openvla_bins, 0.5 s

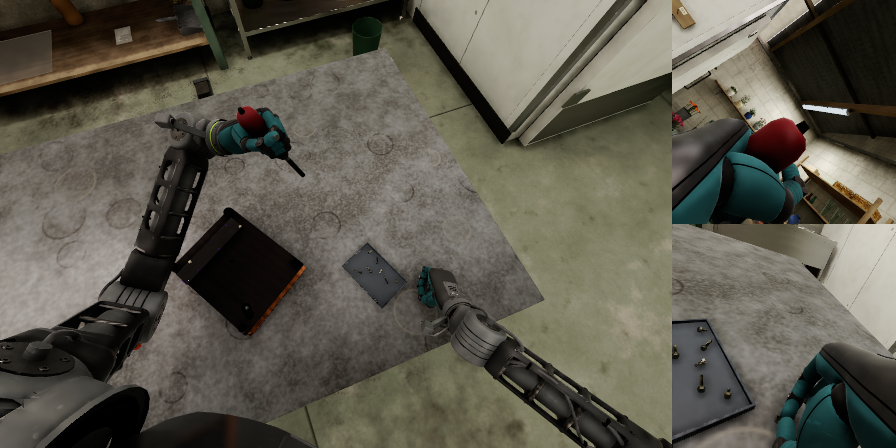R 216 163 725, -23 29 93, 16 -93 33, 0, tips 18 41 105, 19 54 107, 7 45 63, -10 43 56. L -89 -106 438, 57 70 -44, -75 66 8, 0, tips 35 -62 103, 20 -36 70, 6 -35 70, -9 -32 64. Base. Camera 739, 0 -36 -93

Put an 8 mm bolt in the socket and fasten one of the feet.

128 127 124 128 128 128 0 128 128 128 128 128 128 128 128 128 128 128 128 128 128 128 128 128 128 0 128 128 128 128 128 128 128 128 128 128 128 128 128 128 128
